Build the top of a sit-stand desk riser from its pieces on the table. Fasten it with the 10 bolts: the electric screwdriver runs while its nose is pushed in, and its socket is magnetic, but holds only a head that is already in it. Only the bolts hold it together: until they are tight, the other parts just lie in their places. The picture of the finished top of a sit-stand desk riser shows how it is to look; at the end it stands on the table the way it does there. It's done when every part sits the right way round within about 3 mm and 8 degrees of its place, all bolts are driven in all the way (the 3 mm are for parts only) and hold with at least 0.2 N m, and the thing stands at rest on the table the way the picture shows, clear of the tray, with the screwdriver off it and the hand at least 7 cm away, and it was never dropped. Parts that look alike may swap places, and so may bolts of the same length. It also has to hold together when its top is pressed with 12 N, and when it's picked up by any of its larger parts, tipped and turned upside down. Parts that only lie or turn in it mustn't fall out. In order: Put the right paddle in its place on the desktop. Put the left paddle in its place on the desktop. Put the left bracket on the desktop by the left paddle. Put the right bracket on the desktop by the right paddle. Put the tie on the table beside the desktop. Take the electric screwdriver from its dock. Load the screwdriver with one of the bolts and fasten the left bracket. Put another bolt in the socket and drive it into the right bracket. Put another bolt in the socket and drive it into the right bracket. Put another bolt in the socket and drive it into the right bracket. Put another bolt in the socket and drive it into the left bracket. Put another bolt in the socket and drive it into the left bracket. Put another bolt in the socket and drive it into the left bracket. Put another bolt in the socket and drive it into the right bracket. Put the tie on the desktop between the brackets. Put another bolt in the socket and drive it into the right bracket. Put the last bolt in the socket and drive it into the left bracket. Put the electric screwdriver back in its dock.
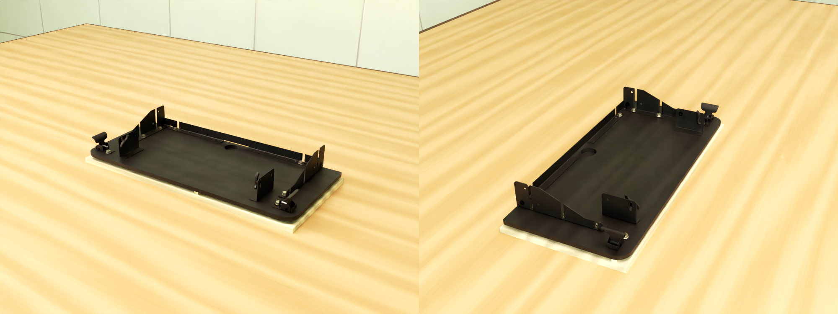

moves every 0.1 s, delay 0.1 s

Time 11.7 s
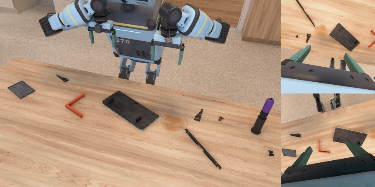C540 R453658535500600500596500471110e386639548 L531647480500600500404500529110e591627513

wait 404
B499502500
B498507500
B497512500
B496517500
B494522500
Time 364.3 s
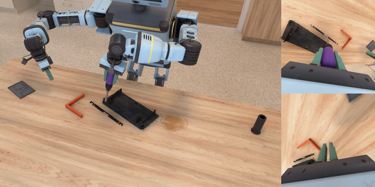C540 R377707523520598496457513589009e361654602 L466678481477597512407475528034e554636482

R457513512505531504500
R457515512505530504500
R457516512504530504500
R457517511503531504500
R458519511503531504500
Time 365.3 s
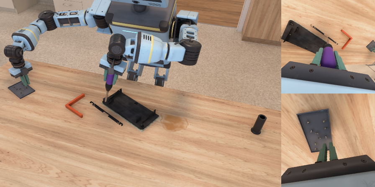C540 R334727534505600497560499580009e362657605 L466678481477597512407475528034e554636482

R498503500500501501500
hold
hold
hold
hold
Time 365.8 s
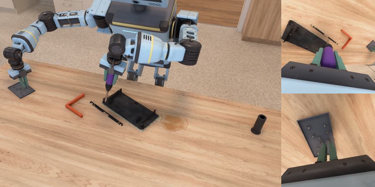C540 R332729534503600498564500576009e362658604 L466678481477597512407475528034e554636482

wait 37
R502503501
R504507501500499500500
R503509501
R502509500500499500500
R501507500
R500505500
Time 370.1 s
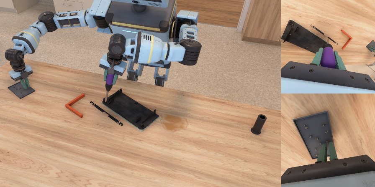C540 R333733535503600498564500577009e362659604 L466678481477597512407475528034e554636482

R499503500e500497498
R499503500
hold
R501502501
hold
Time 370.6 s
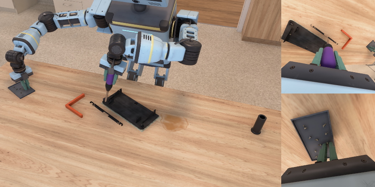C540 R333735534503600498563500577009e362659603 L466678481477597512407475528034e554636482

R501502500
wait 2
R501502500500500499503
R501502500500500499503
R500502500500500500497
R500502500
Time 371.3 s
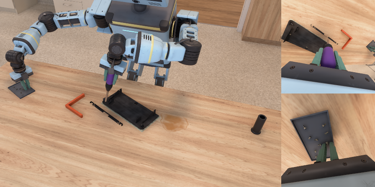C540 R333735534503600497563500577005e362659603 L466678481477597512407475528034e554636482

hold
hold
R501502501500500500495
hold
hold
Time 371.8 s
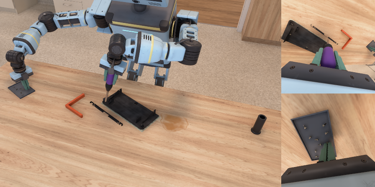C540 R333735534503600497563501577002e362659604 L466678481477597512407475528034e554636482

hold
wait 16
R501500500500499499500
R503493500500497499500
R509487497499493498500
R521488492497484496500
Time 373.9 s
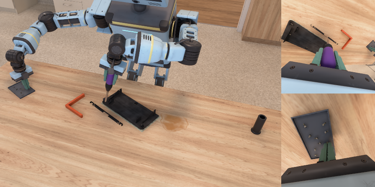C540 R334733534504600497561500580002e362658604 L466678481477597512407475528034e554636482

R532492487495475495500 L500499500
R537494485493472494500
R538494485492471494500
R538494486492471495500
R539494486491471495500
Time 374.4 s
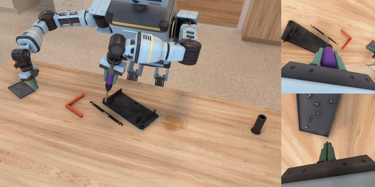C540 R352728527516598491517507598002e362657605 L466678481477597512407475528034e554636482

R539495486490471495500
R538496485489472496500
R537496485488472497500
R538495485488472497500
R538495485487473497500
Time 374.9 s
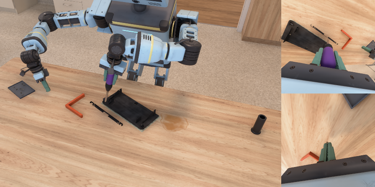C540 R373726519530594484464527589002e362659604 L466678481477597512407475528034e554636482

R538495485486473497500e500501492
R538496485485473498500
R537495486484474499500
R538497487484475499500
R539496486483475499500
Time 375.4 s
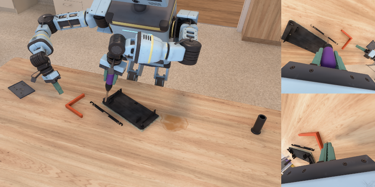C540 R394723512543587477428549550002e362661600 L466678481477597512407475528034e554636482

R538497485482475499500
R537497485481476500500
R538495485480476501500
R538495485480477501500e502508484
R537495484480477501500
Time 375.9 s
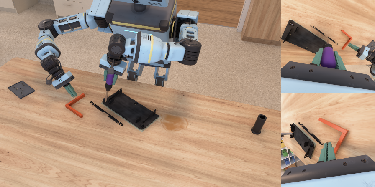C540 R416721503556578471418556493002e363666593 L466678481477597512407475528034e554636482

R536495485479478501500
R537495485478479502500 L499497500500500501500
R537497486477480502500
R537497486476480502500
R537497486476481503500
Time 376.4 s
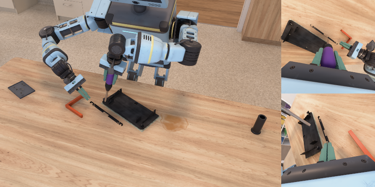C540 R436719495566567466430539440002e366673584 L466678481477597512407474528034e554636482

R536497487477483503500
R533498489478484503500
R525500492483488502500
R517501494488492501500
R510501496493496501500
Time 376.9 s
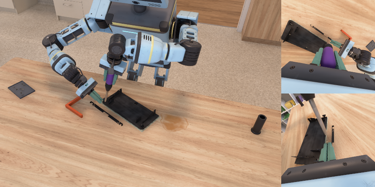C540 R453718489574556462450507413002e372681575 L466678481477597512407474528034e554637482

R506499498496498501500
R504499499
R502500500499499500500
R501500500499499500500
hold
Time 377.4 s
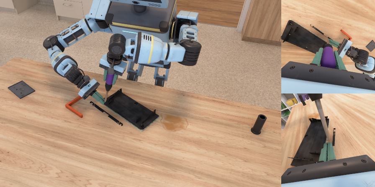C540 R456718488575554462454501411002e373683574 L466678481477597512407474528034e554637482

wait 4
R500500500499500500500
Re500497500
hold
hold
hold
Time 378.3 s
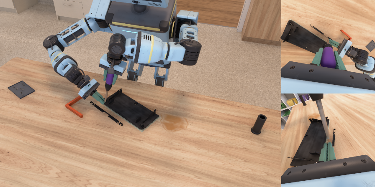C540 R456718488575554461454500411002e373682574 L466677481477597512408474528034e554636482

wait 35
L500500501
L499501505
L499502508
L499502507
R500499500 L499502502
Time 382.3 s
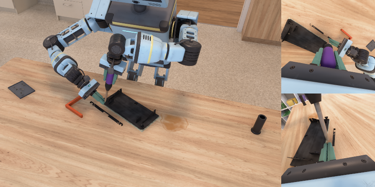C540 R456718488575554461454500411002e373683574 L466678483477597512408474528034e554636482

L499501500
L500501500
L500500501
hold
L499499500
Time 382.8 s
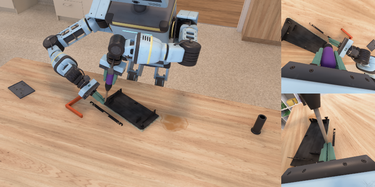C540 R456718488575554461454500411002e373682574 L465680484477597512407474528034e554637482

L499500500
L500501500
L500502501
L500502500
L500503500
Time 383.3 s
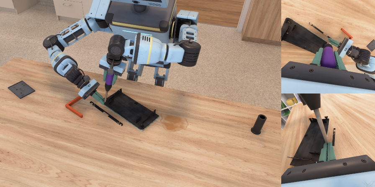C540 R456719488575554461454500411002e373682574 L465680484477597512408474528034e554637482

L499503500
L499504501
L499504501
L499504501
R501497500499500497500
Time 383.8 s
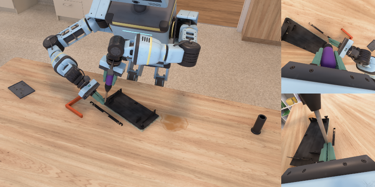C540 R456719488574555461454500411002e373682574 L465681484477597512407474528034e554638482

R501498500497500495500 L500503501
R501499500496500492500
R501499500495500491500
R501499500495500490500 L499503501
R501498500495500490500
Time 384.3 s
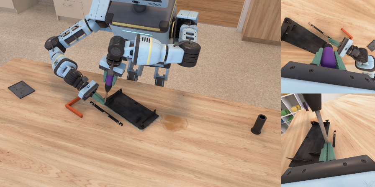C540 R456719488580544459454500411001e374686577 L465681484477597512408474528034e554638482

R501498500495500490500 L499503501
R501499500495500491500
R501499500496500493500
R501499500497500494500
hold
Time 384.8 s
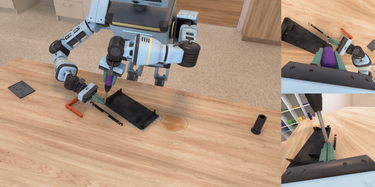C540 R456719488585528456454500411001e377695582 L464682484477596512408474528034e554638482

R501498500
L501500500
L501499500
L501500500
hold
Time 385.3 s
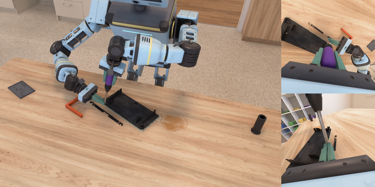C540 R456719488586526455454500411001e378696582 L465681484476596512408474528034e554638482

hold
hold
hold
L500500500
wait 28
R500500500500500500514
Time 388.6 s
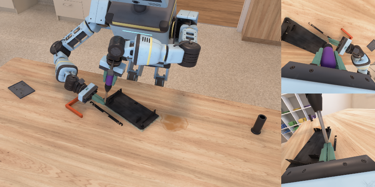C540 R456719488586526456454500411001e378696582 L465681484476596512408474528034e554638482

R500500500500500500511 L500499500
L500498500
hold
hold
hold
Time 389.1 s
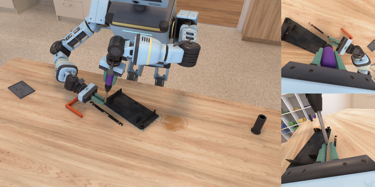C540 R456719488586526455454500411012e378696582 L465681484477597512407475528034e554638482

R499500501
R496499503
R492498504 L500497500
R490497505 L502492501
R491496505 L504487504500500499500
R495497504 L504489516498500496500
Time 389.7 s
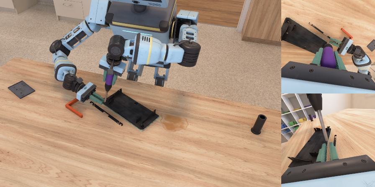C540 R453718489586526456454500411012e377695585 L465680484477597512408474528034e554637482

R499499502500499500500 L503495530496500493500
R503498502500495502500 L503502539496500492500
R508496502500490505503 L504507542496500491500
R515496503500484508500 L504511544496500491500
R520497505500479510493 L503514542496500492500e477490508
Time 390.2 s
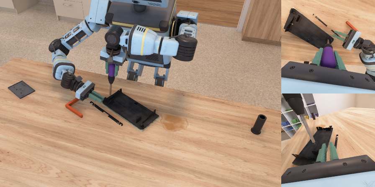C540 R454716491588529462461499408015e376694583 L467679500489599505405488529034e549632484

R521500505500475510500 L503518531497500493500
R521502505500473510488 L502519520498500496500
R522506506501473509500 L501518510499500498500
R522508506501473508500 L500513504
R521512506501472507500 L499508501
